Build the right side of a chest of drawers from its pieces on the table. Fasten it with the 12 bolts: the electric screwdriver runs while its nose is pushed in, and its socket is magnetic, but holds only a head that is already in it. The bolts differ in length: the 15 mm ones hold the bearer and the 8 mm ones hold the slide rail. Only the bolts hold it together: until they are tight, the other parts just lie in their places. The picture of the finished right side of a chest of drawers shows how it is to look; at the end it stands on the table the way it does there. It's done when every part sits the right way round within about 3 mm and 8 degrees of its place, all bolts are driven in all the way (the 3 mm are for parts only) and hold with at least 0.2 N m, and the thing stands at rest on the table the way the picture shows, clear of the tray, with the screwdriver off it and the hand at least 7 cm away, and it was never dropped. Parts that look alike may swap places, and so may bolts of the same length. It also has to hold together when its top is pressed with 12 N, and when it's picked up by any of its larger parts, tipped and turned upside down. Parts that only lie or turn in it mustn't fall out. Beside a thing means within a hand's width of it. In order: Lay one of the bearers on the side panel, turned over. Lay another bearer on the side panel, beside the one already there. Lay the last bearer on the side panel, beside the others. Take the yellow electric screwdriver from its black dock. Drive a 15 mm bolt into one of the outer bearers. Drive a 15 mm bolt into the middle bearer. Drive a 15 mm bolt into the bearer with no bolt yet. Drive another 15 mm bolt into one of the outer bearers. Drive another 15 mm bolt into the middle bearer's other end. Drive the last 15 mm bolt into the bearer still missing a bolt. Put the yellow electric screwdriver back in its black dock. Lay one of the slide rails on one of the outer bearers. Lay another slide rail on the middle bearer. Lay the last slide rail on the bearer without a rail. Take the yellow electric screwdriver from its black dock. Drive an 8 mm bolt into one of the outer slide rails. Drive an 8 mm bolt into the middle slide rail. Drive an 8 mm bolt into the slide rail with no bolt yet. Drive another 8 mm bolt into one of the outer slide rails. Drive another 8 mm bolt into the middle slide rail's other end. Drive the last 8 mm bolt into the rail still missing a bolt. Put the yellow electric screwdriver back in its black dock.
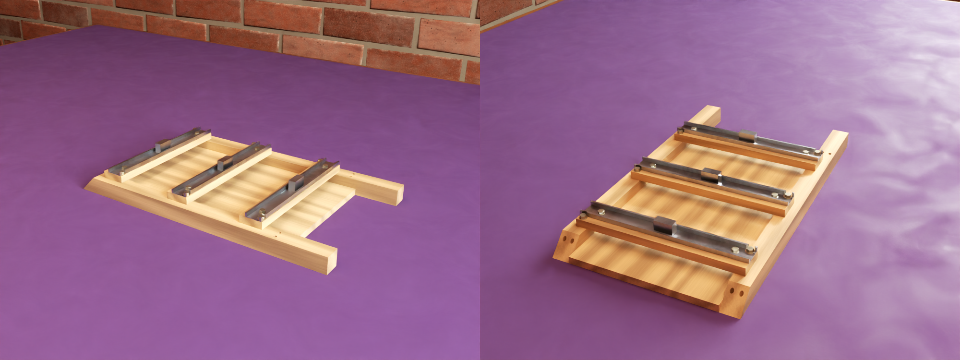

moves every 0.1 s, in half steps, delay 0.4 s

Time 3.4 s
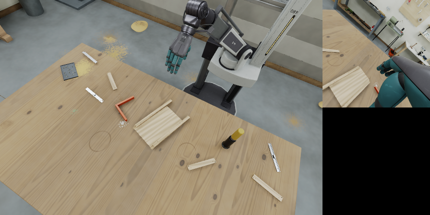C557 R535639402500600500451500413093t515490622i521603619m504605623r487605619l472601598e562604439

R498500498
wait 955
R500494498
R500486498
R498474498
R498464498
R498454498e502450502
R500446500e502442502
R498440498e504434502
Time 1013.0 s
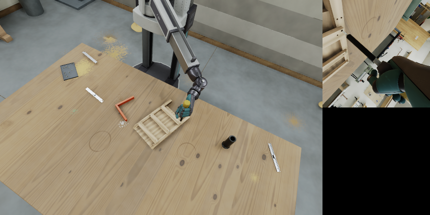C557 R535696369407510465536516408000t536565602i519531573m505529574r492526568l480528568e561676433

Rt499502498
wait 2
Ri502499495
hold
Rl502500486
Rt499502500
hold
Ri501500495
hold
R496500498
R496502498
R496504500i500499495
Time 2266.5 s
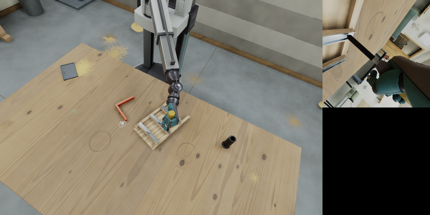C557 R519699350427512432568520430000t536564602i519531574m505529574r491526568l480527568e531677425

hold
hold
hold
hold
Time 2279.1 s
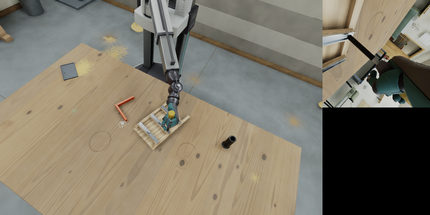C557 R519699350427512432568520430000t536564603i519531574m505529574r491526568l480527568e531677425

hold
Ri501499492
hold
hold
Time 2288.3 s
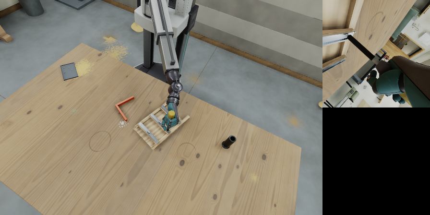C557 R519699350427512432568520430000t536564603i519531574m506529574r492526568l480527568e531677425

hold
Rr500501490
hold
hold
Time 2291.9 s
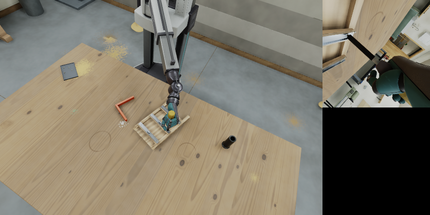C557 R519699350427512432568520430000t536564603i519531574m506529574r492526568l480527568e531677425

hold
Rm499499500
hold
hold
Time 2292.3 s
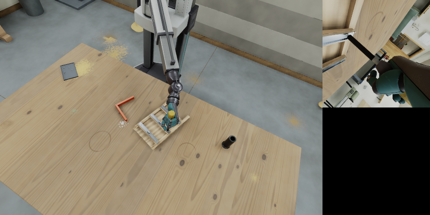C557 R519699350427512432568520430000t536564603i519531573m506530574r491526568l480527568e531677425

Rm500500499
hold
hold
Ri501499492r500501490
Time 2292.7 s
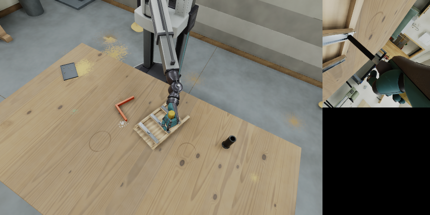C557 R519699350427512432568520430000t536564603i519531573m505529574r491526568l480527568e531677425

hold
Rm501500499
hold
hold
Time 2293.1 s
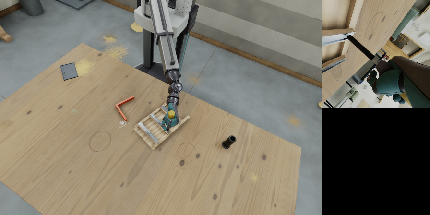C557 R519699350427512432568520430000t536564603i519531573m505529574r491526568l480527568e531677425

hold
hold
hold
Rr501501490
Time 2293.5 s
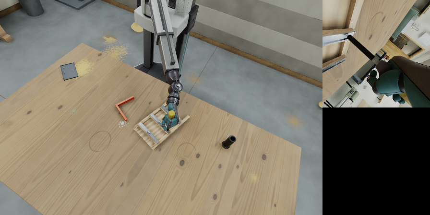C557 R519699350427512432568520430000t536564603i519531573m506529574r492526568l480527568e531677425

Ri502499492
hold
hold
hold
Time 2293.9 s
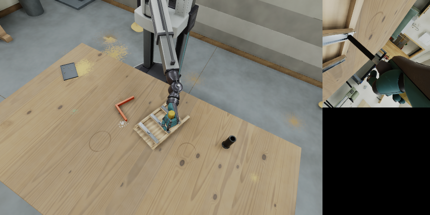C557 R519699350427512432568520430000t536564603i519531573m506529574r492526568l480527568e531677425

Rm499500500r500501490
hold
Ri501499492
Rr499501490
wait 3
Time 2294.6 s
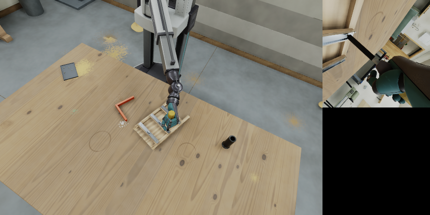C557 R519699350427512432568520430000t536564603i519531573m505529574r492526568l480527568e531677425

Rm501499500
hold
Ri500499492
hold
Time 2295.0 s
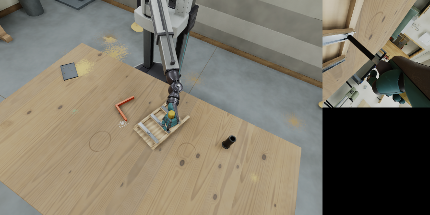C557 R519699350427512432568520430000t536564603i519531573m505529574r491526568l480527568e531677425

hold
Rm500501499
hold
hold
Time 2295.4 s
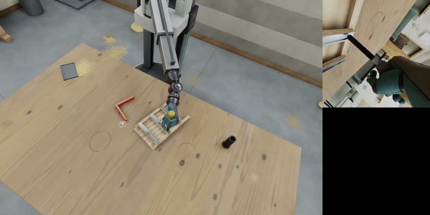C557 R519699350427512432568520430000t536564603i519531573m506528574r491526568l480527568e531677425

Rr500501490
hold
Ri501499492
hold
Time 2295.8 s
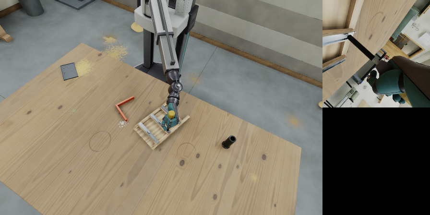C557 R519699350427512432568520430000t536564603i519531573m506529574r491526568l480527568e531677425

hold
hold
Rm499500500
hold
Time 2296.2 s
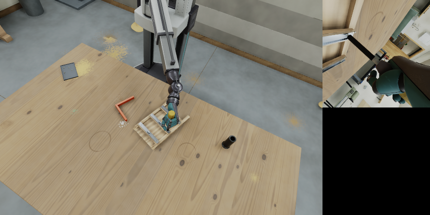C557 R519699350427512432568520430000t536564603i519531573m506529574r492526568l480527568e531677425

Rr501501490
hold
hold
hold
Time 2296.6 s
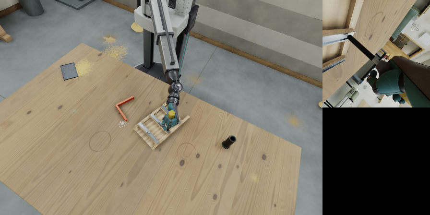C557 R519699350427512432568520430000t536564603i519531573m505529574r492526568l480527568e531677425

Rm501500500
Rr500501490
Ri502499492
Rl502500484
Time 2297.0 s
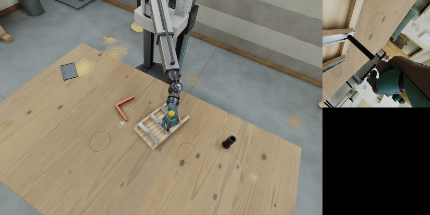C557 R519699350427512432568520430000t536564603i519531573m505529574r492526568l480527568e531677425

Rr499501490
hold
Rm500500499
Ri501499492l503500484
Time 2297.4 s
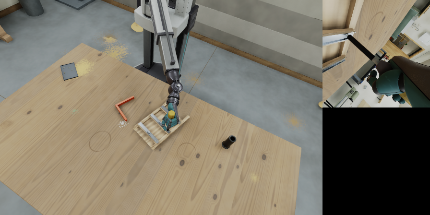C557 R519699350427512432568520430000t536564603i519531573m506529574r492526568l480527568e531677425

hold
hold
hold
hold
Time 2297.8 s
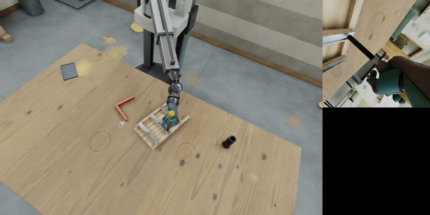C557 R519699350427512432568520430000t536564603i519531573m506529574r491526568l480527568e531677425

hold
hold
Rm499500500r500501490
Ri500499492
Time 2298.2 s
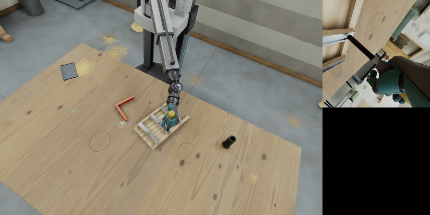C557 R519699350427512432568520430000t536564603i519531573m506529574r491526568l480527568e531677425

hold
hold
hold
hold
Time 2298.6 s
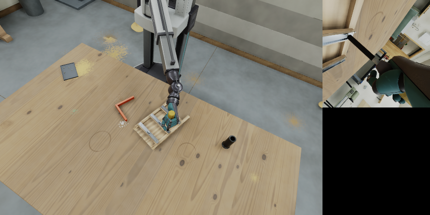C557 R519699350427512432568520430000t536564603i519531573m505529574r491526568l480527568e531677425

Rm501500499
hold
R498500500i501499492r501501490
R498504500
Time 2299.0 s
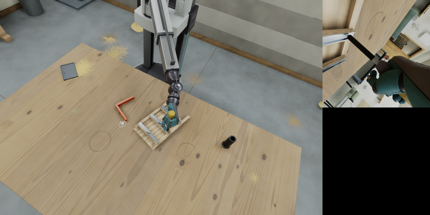C557 R519699350427512432568520430000t536564603i519531573m505529574r491526568l480527568e531677425

R498506500l503501484
R498508500
R498508498
Rr500501490
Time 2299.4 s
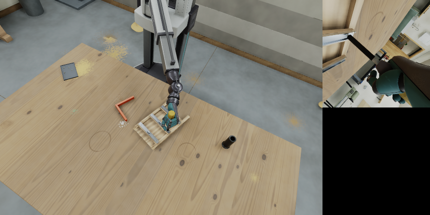C557 R519699350427512432568520430000t536564603i519531573m506529574r492526568l480527568e531677425

hold
R498506500
hold
hold
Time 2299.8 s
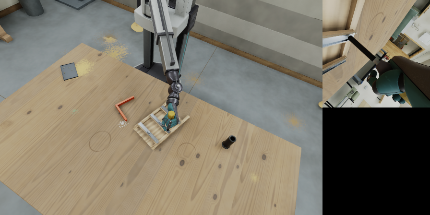C557 R518700349427513433568520430000t536564603i519531573m506529574r492526568l480528567e531677425

Rl503500484
R500506500i502499492r500501490
hold
R498506500
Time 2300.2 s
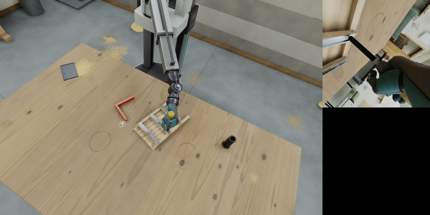C557 R518700349427513433569520430000t536564603i519531573m506529574r492526568l480528567e531678425

Rm499500500
hold
R498506500
hold
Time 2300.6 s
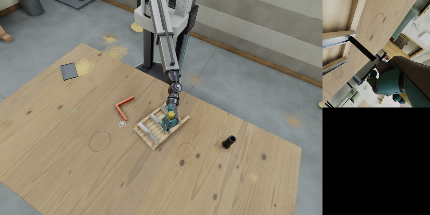C557 R518701349427513433569520430000t536564603i519531574m506529574r492526568l480527567e531678425

hold
R500506500m501500500
Ri501499492
hold
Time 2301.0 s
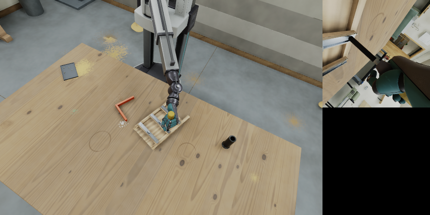C557 R518701349427513433569520430000t536564603i519531574m505529574r492526568l480527567e531678425

R498506500
hold
hold
hold
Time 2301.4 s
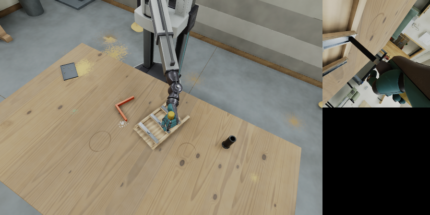C557 R518701349427513433569520430000t536564603i519531574m506529574r492526568l479527567e531678425

hold
hold
Rm500500499
hold
